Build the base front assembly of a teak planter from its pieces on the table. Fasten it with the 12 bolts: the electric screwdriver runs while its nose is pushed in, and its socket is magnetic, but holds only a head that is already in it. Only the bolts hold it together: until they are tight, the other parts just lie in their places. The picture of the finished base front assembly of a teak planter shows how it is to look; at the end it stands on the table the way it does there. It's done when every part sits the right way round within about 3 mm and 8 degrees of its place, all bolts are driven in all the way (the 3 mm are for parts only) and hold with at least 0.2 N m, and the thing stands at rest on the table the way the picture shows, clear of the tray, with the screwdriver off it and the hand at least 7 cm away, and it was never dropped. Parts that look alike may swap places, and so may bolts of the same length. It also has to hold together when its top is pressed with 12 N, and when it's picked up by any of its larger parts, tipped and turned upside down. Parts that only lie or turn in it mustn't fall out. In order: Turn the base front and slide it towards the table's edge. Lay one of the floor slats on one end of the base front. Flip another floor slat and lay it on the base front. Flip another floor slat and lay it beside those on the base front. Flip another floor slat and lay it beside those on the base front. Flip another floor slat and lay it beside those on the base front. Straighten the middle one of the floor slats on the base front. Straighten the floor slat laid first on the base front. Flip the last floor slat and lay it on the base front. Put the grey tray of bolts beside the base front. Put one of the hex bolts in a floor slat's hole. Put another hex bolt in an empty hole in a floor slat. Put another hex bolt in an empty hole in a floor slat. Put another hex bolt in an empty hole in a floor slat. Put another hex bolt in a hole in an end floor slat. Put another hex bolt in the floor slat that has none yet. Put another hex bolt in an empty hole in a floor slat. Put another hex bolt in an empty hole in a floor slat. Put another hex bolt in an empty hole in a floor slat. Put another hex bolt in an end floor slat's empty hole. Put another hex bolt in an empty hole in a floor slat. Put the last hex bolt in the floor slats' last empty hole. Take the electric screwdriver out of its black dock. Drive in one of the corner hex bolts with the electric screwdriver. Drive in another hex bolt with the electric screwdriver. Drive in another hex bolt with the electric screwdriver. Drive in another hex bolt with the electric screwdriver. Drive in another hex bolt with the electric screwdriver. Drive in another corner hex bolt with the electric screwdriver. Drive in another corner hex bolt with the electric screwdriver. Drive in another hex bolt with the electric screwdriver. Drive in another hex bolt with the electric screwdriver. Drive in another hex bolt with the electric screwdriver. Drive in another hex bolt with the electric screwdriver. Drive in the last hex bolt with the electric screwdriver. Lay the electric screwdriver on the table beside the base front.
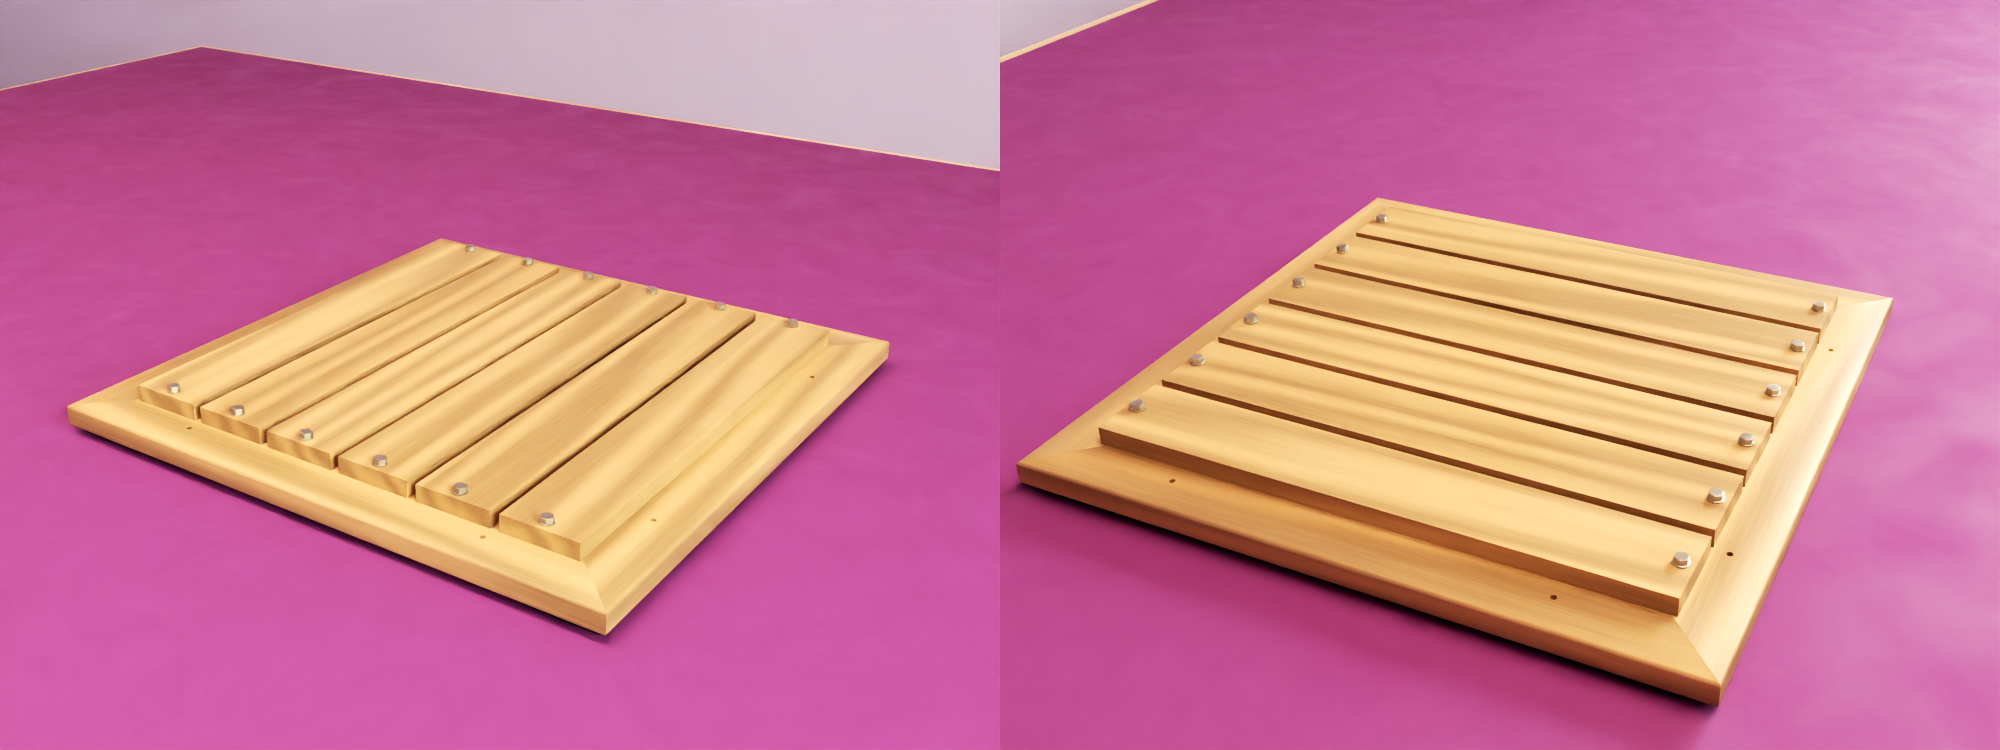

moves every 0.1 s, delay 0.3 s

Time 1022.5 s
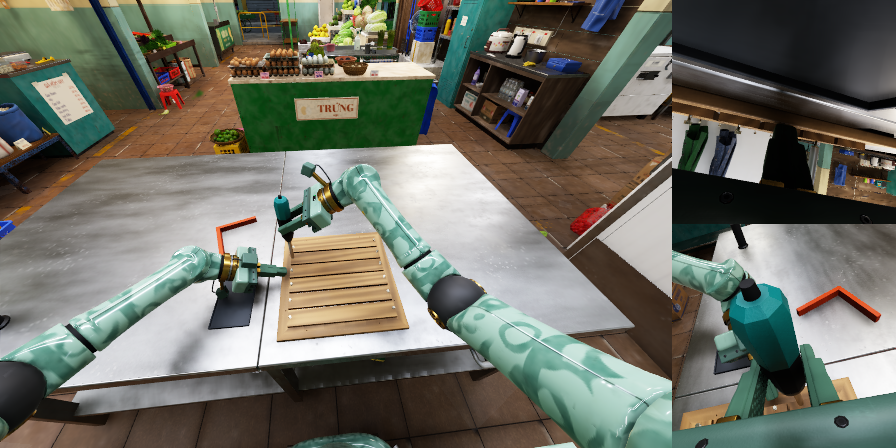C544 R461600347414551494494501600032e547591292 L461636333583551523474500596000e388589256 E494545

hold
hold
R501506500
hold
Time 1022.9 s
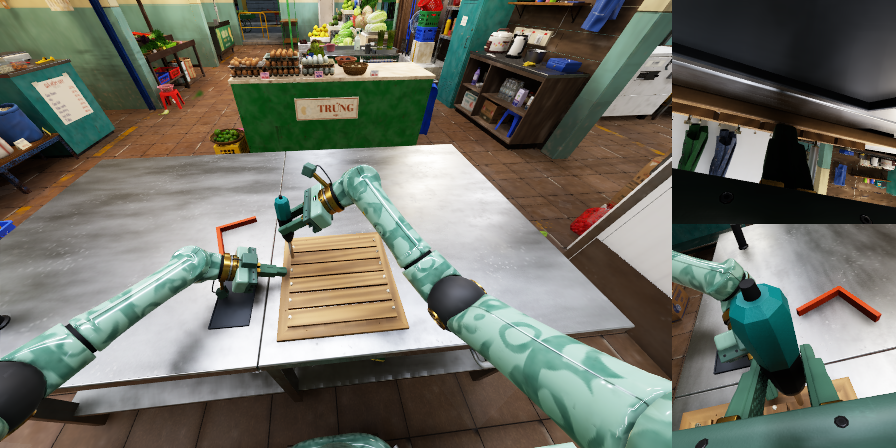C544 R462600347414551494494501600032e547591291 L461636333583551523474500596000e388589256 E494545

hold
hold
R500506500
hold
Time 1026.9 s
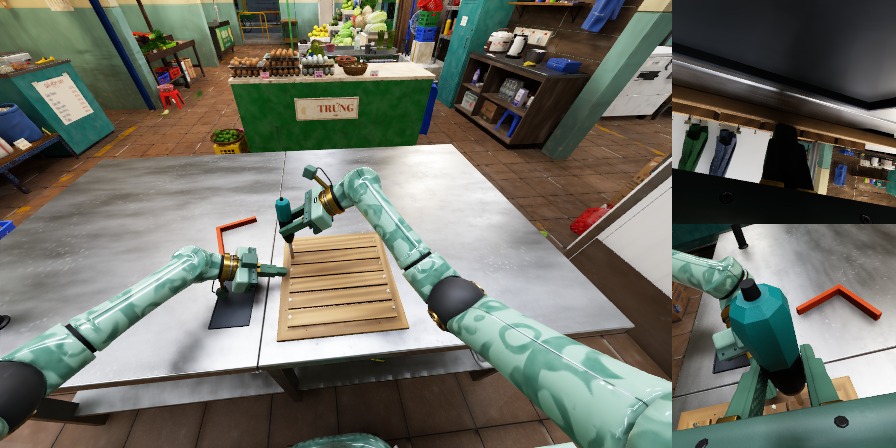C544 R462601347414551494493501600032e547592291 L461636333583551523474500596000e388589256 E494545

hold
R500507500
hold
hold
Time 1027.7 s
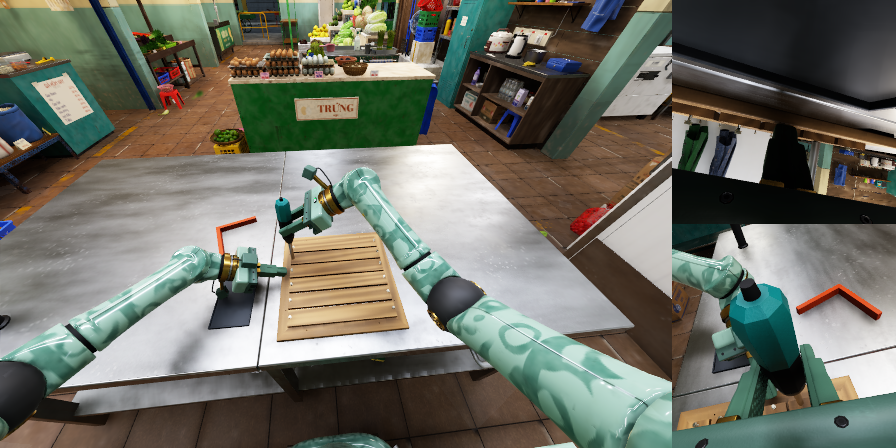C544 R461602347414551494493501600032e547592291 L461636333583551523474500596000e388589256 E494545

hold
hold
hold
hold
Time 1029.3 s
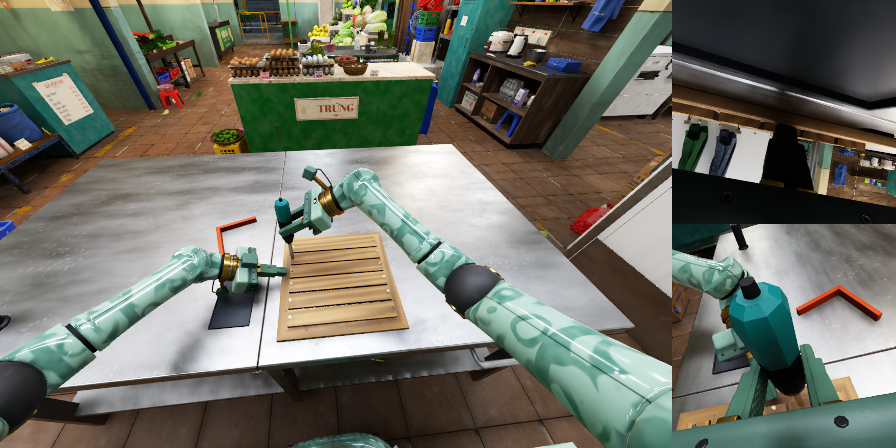C544 R461602347414550494494501600032e554588295 L461636333583551523474500596000e388589256 E494545

R502487499
R502483496500500499490
R502488492
R501494485500500500500
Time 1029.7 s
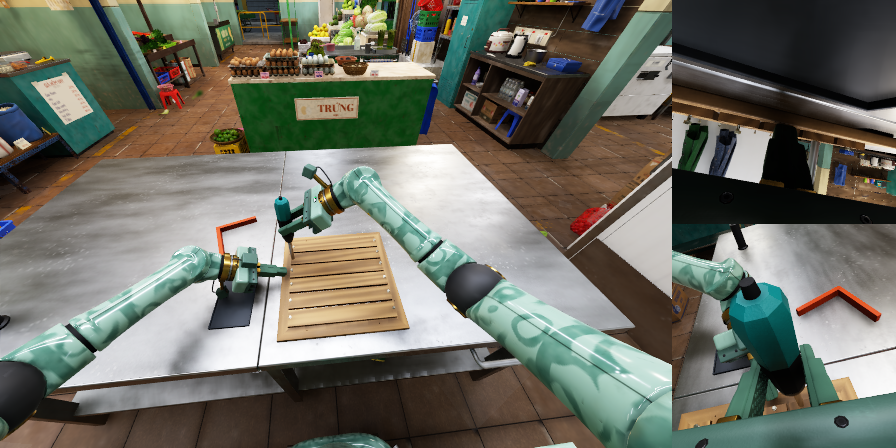C544 R462600347414551494494501600032e555586296 L461636333583551523474500596000e388589256 E494545

R501498479
R500500479
R500500484
R500499490
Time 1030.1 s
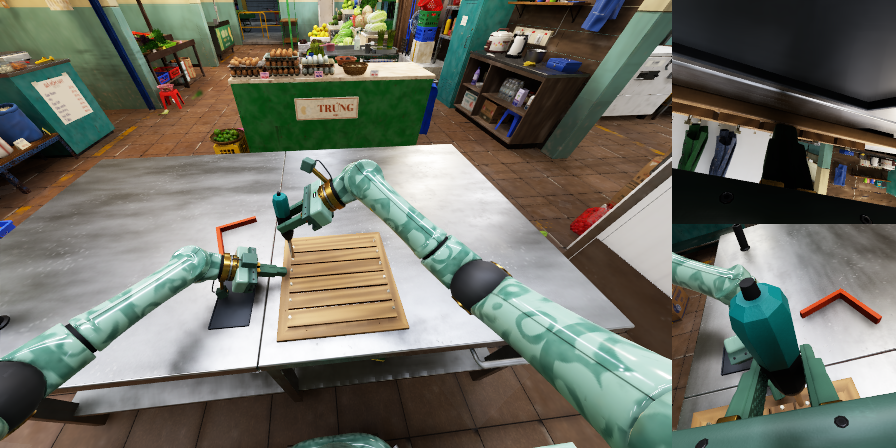C544 R462596344415552495494501600032e557587296 L461636333583551523474500596000e388589256 E494545

hold
hold
hold
hold
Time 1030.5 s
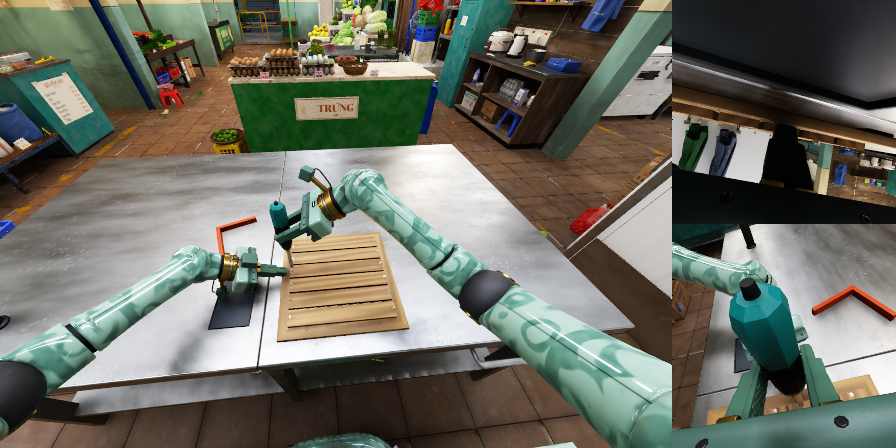C544 R462596336415552495494501600032e561590293 L461636333583551523474500596000e388589256 E494545

hold
hold
hold
hold
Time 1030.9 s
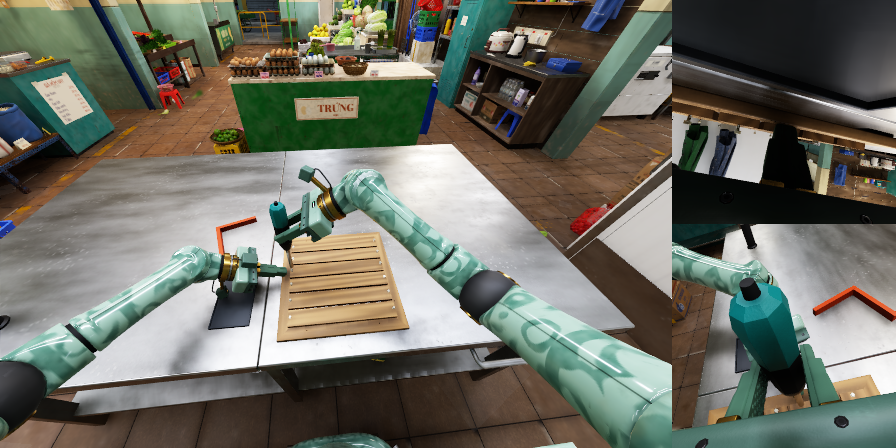C544 R462596337415552494494501600032e561590293 L461636333583551523474500596000e388589256 E494545

hold
hold
hold
hold
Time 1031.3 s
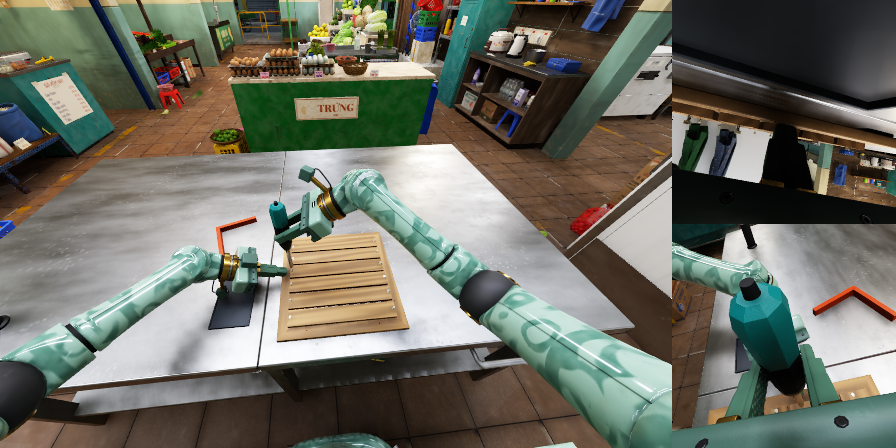C544 R462596337415552494494501600032e561590293 L461636333583551523474500596000e388589256 E494545

hold
hold
hold
hold
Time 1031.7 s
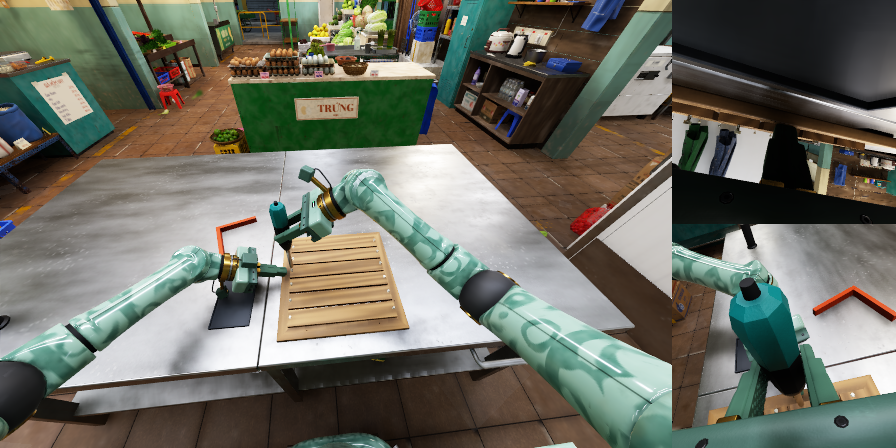C544 R462596337415552494494501600032e561590293 L461636333583551523474500596000e388589256 E494545

hold
hold
hold
hold
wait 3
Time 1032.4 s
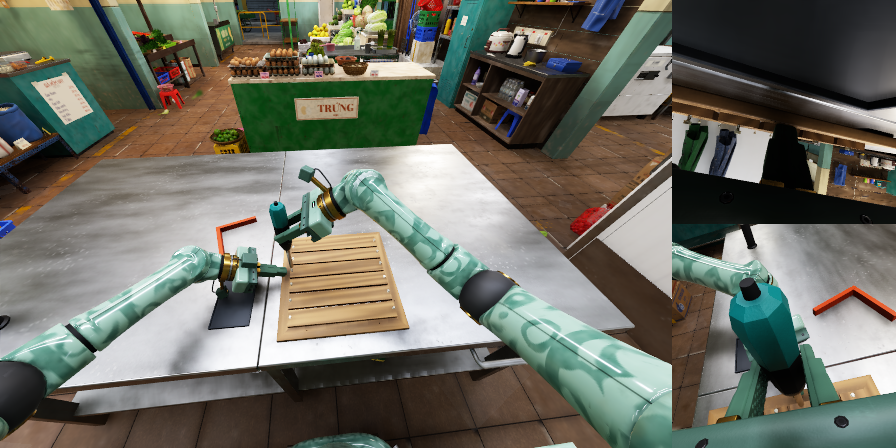C544 R462596337415552494494501600032e561590293 L461636333583551523474500596000e388589256 E494545

hold
hold
R500500500
R500502500
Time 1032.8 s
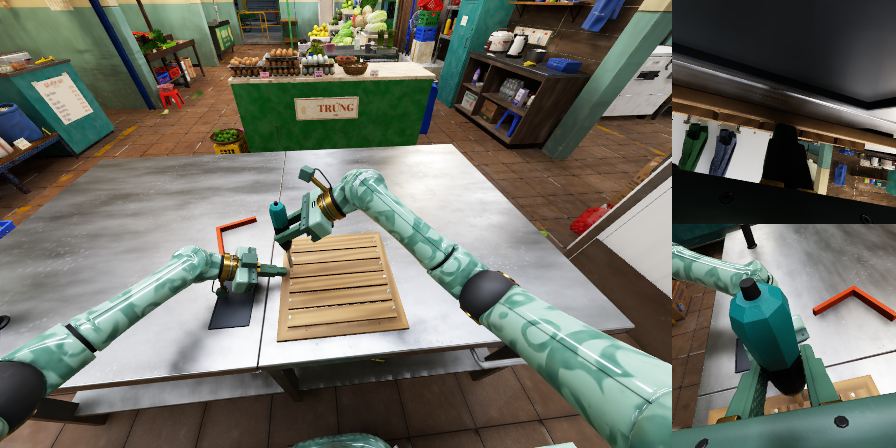C544 R462596337415552494494501600032e561590293 L461636333583551523474500596000e388589256 E494545

R500505499
R499506499
R499506499
R499505499
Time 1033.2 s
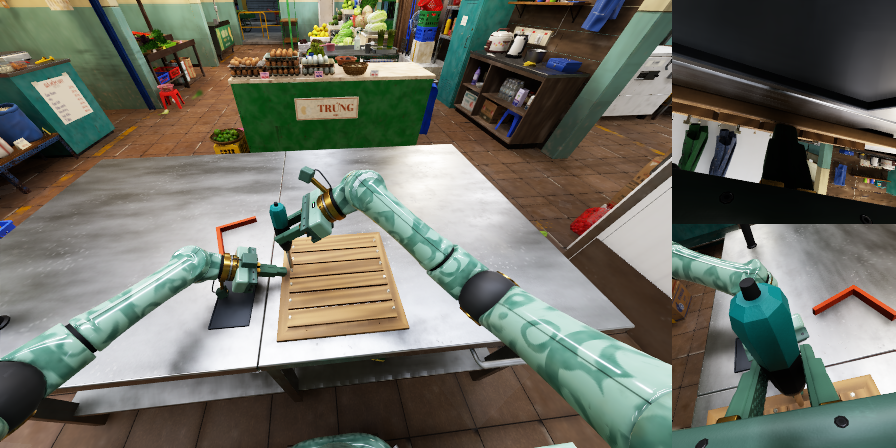C544 R462597337415552494494501600032e560590293 L461636333583551523474500596000e388589256 E494545

R500506499
R500505499
hold
hold
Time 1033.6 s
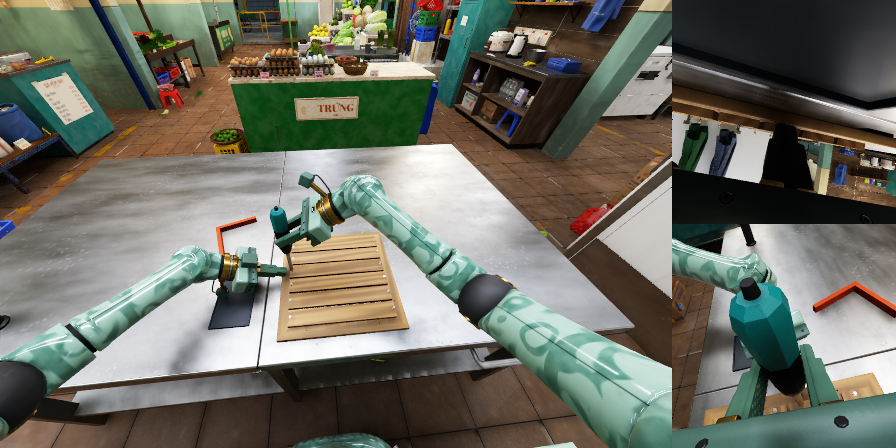C544 R462599336415552494494501600032e560591292 L461636333583551523474500596000e388589256 E494545

R500504500
R500505500
hold
R500504500
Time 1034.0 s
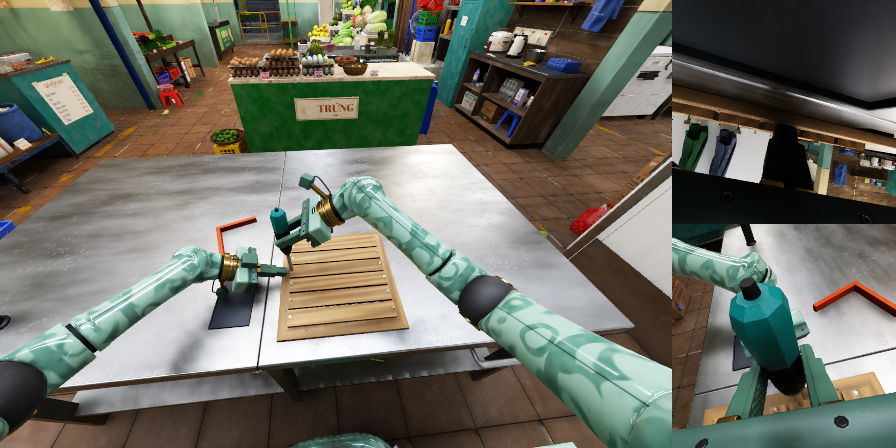C544 R462600336415552494494501600032e560591292 L461636333583551523474500596000e388589256 E494545

hold
R500505500
R500505500
hold
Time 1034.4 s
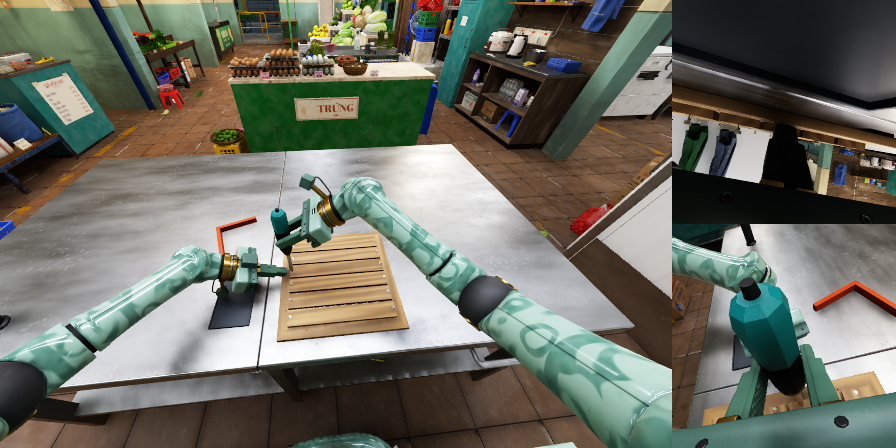C544 R462600336415552494494501600032e560592292 L461636333583551523474500596000e388589256 E494545

R500505501
hold
R500505500
hold
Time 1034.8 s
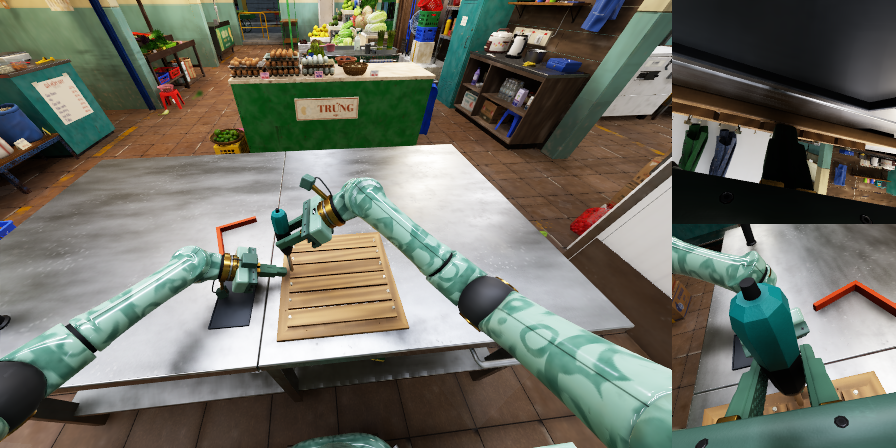C544 R462600336415552494494501600032e560592292 L461636333583551523474500596000e388589256 E494545

R500505500
hold
R500506500
hold
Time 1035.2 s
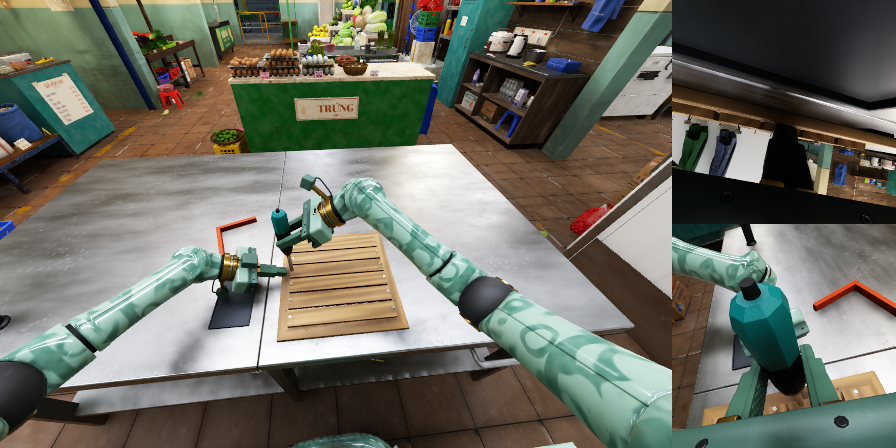C544 R462601336415552494494501600032e560592292 L461636333583551523474500596000e388589256 E494545

hold
hold
hold
hold
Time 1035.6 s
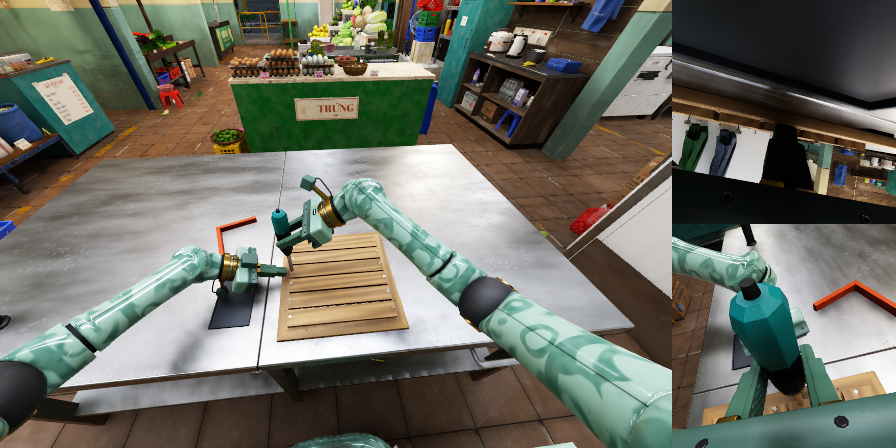C544 R462601336414551494494501600032e560592292 L461636333583551523474500596000e388589256 E494545

hold
hold
hold
hold
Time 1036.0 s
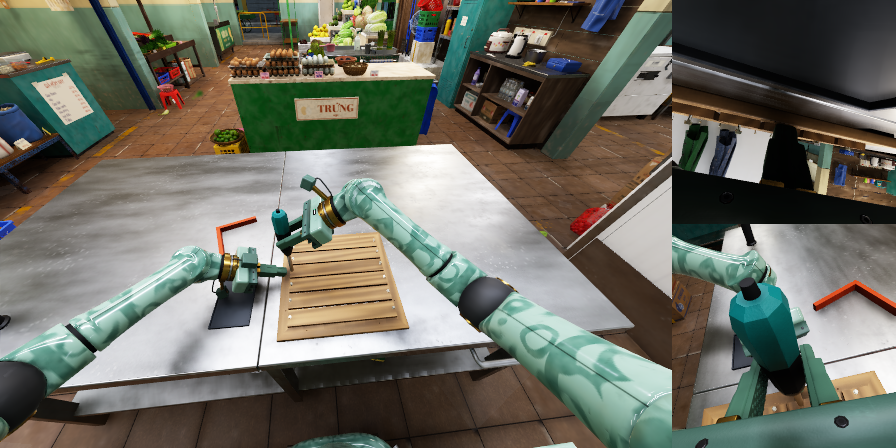C544 R462601336414551494494501600032e560592292 L461636333583551523474500596000e388589256 E494545

R500506501
hold
hold
hold
